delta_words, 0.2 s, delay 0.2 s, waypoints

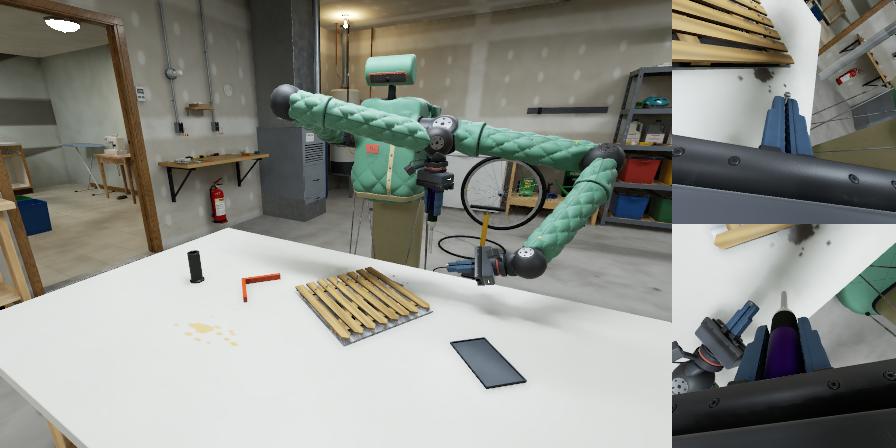R 300 271 977, 3 100 1, -46 0 89, 30. L 357 440 923, -84 28 47, 27 -53 80, 2. Base. Camera 539, 0 31 95, 100 0 0

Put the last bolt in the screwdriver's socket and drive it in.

R up 1 near 1 close 10 L left 32 down 6 away 46 tipnear 19 cw 6 tipleft 24 open 1 B500499500
